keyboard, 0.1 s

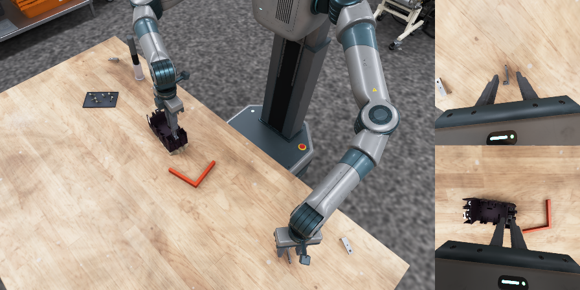R -170 944 781, 0 100 0, 59 0 -81, 16. L 233 1060 339, 0 100 0, -99 0 -10, 51. Base. Camera 1083, 0 81 59, 100 0 0

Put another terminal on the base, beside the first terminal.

R> a1 r3
